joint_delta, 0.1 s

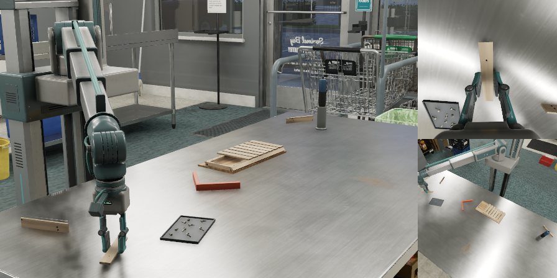R joints 37 80 242 241 0 -80 -156, 788 -564 24, 0 0 -100, -88 -47 0, 23. Torso joints 690. Base. Camera 1687 -1411 578, -58 78 -25, 80 59 -1

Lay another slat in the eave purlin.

R483510483483504485592496
